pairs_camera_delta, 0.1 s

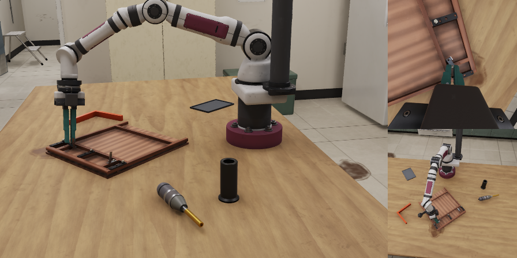R -364 28 1345, -2 99 11, -90 3 -43, 5. Camera 1254, -2 -95 -33

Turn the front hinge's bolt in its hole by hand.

position x=+3 y=+13 z=+2 rotation rx=+0.1 ry=-0.8 rz=-0.8 grip=-5
